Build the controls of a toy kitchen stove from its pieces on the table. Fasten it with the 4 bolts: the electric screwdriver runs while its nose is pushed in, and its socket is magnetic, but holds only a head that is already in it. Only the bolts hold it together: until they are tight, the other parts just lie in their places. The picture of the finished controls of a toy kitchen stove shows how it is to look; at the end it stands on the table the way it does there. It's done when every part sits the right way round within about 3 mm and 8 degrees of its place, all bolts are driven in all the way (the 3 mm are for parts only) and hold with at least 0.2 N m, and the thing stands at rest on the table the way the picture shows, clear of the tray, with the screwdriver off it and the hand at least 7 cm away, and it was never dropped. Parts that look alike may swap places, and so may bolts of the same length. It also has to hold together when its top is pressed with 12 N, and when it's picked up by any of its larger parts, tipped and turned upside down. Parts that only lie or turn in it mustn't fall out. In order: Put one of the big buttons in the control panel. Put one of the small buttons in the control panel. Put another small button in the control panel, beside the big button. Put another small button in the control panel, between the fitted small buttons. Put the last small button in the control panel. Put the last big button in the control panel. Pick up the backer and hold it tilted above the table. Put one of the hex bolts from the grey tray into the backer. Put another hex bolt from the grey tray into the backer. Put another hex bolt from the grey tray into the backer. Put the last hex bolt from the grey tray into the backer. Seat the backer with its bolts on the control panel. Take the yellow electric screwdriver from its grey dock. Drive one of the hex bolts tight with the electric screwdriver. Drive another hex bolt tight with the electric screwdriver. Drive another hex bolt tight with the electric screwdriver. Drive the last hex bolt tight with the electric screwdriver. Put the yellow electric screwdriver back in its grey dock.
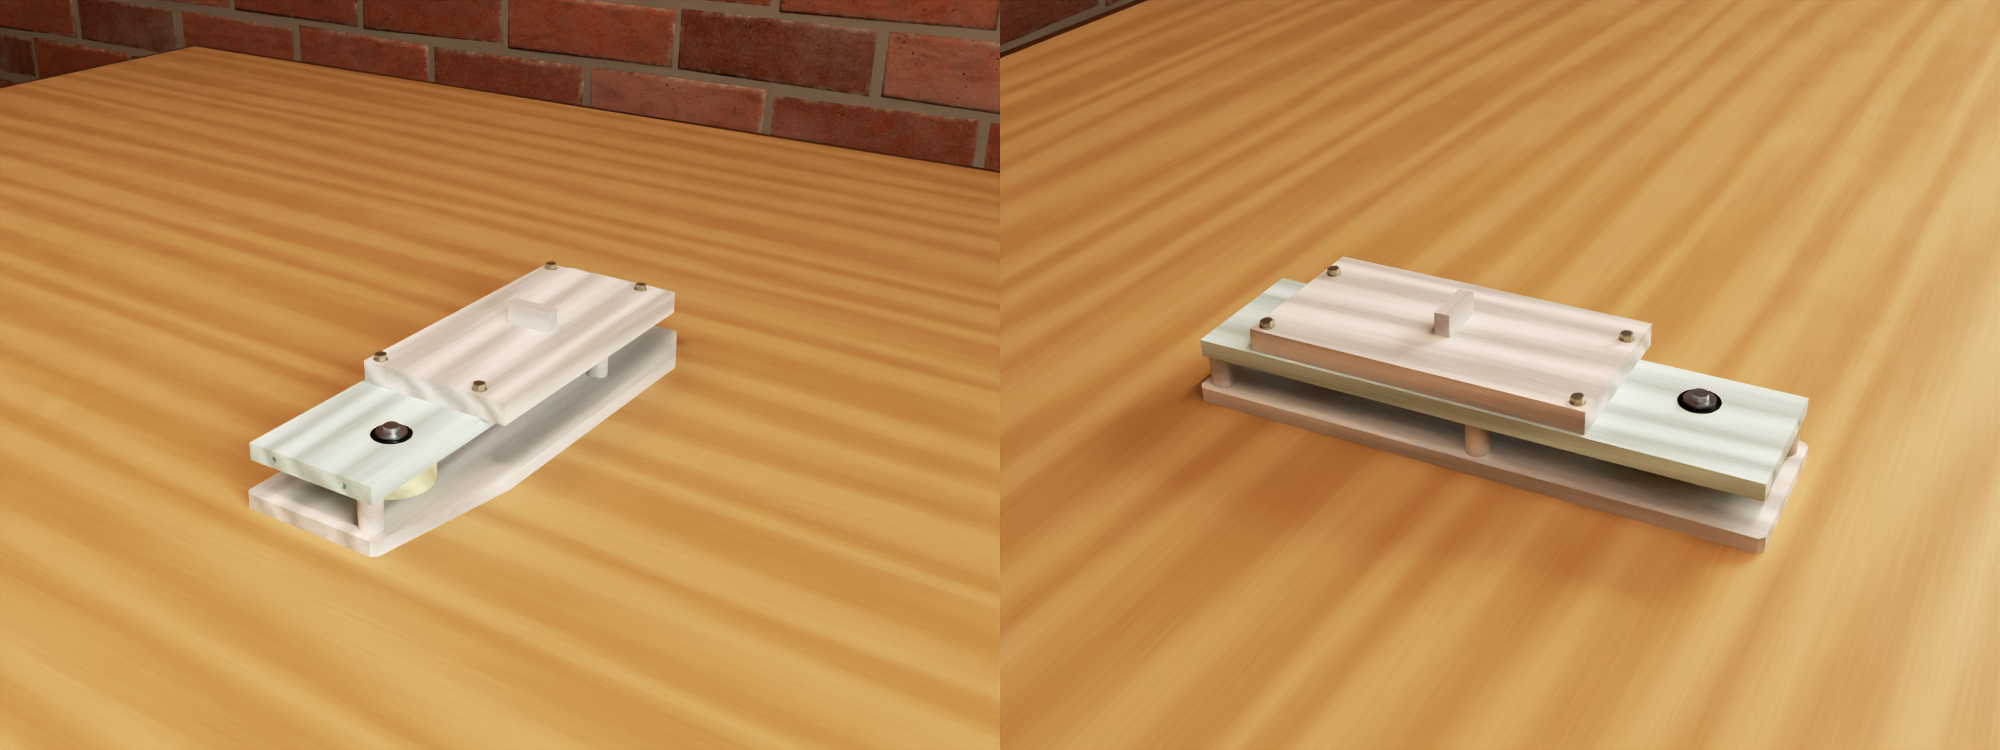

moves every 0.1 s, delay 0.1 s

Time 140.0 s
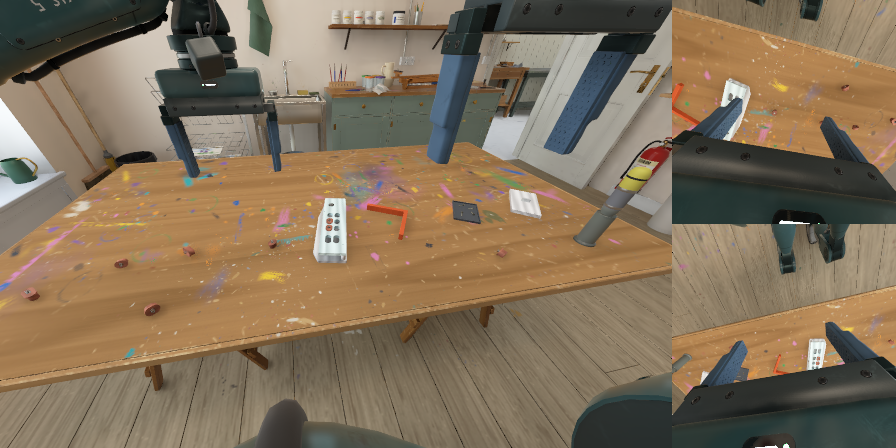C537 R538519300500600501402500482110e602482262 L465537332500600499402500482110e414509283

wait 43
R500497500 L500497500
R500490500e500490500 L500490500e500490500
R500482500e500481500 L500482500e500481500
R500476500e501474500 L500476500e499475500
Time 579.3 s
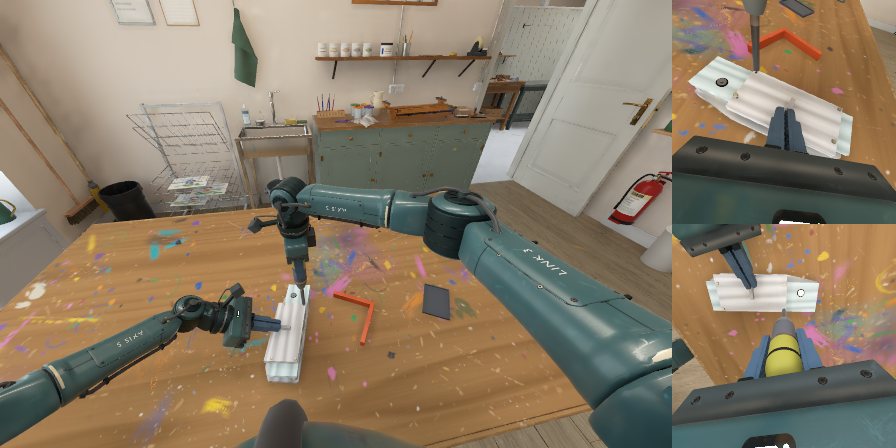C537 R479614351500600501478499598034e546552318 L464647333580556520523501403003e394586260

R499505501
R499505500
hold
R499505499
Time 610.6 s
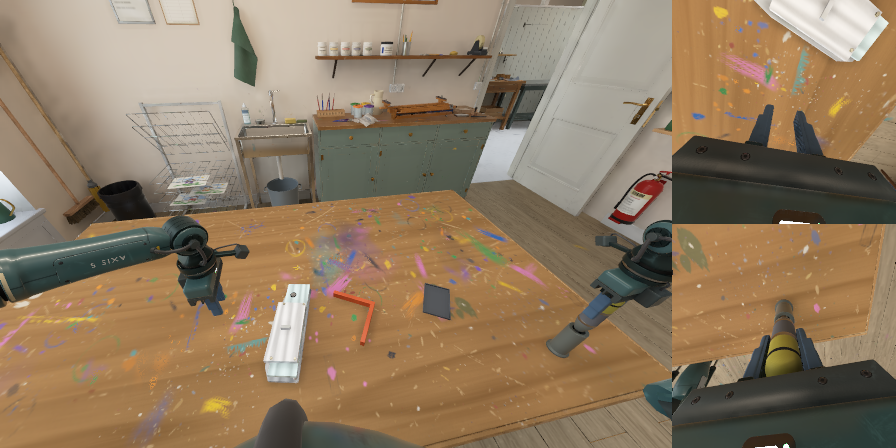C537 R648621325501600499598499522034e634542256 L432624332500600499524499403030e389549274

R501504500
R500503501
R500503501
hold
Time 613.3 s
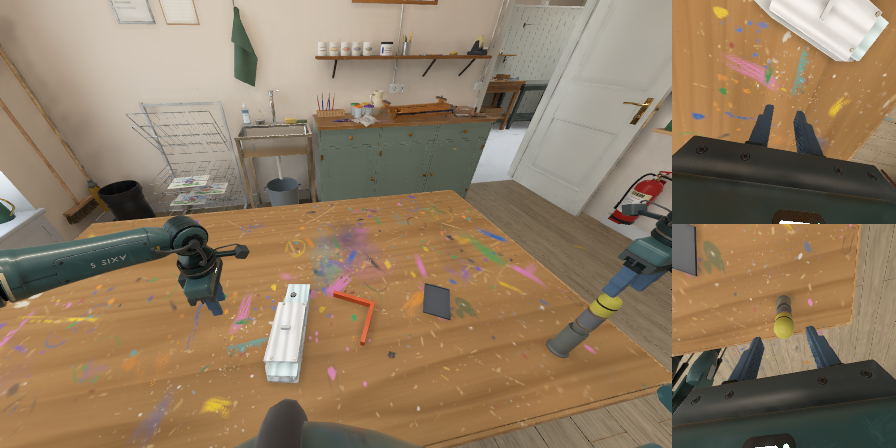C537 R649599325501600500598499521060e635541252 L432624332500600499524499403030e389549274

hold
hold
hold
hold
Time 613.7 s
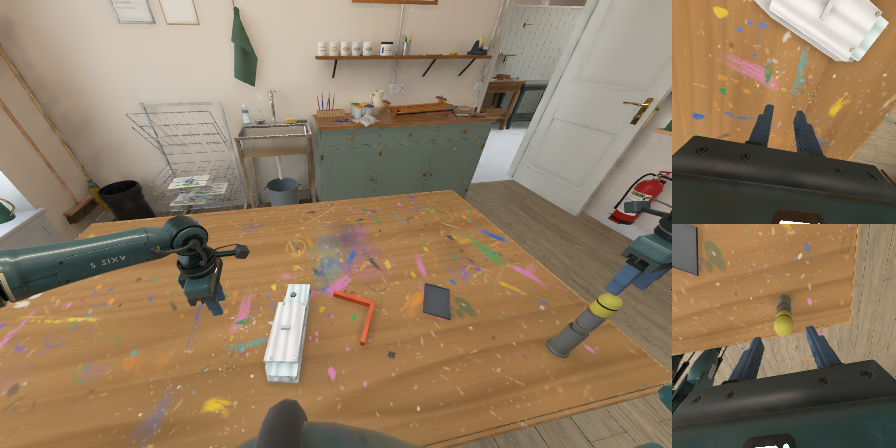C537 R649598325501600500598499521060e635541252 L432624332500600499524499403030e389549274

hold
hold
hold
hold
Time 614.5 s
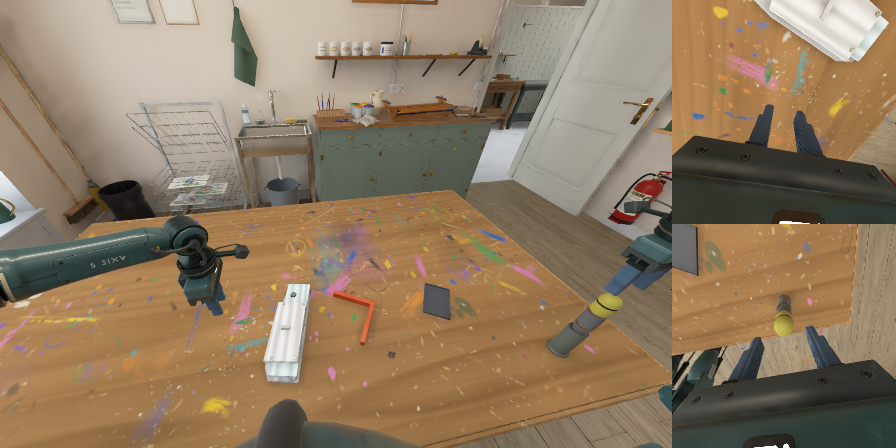C537 R649598325501600500598499521060e635541252 L432624332500600499524499403030e389549274

done
